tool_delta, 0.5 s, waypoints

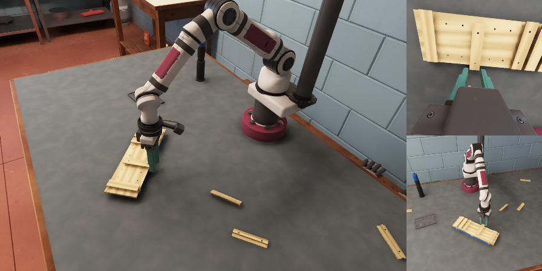R -128 647 601, -1 100 -1, 17 1 99, 29. Camera 685, 3 66 75, 100 -4 0

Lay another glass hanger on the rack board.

R495499499500499500483
